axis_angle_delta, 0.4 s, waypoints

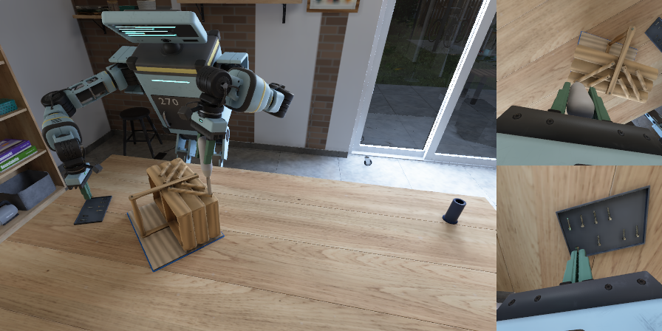R 538 -233 794, 0 0 -100, 94 35 0, 2. L 599 302 1076, 19 -16 -97, -65 -76 0, 33. Base. Camera 1211 565 1468, -82 -18 -54, -21 98 0

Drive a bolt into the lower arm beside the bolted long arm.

right position: 0.0 0.0 -0.1; rotation: 0.03 -0.12 0.99 0.9; gripper: 0.4
left position: 0.1 0.0 0.8; rotation: -0.77 -0.63 -0.08 0.5; gripper: 0.0
base: 0.0 0.0 0.0
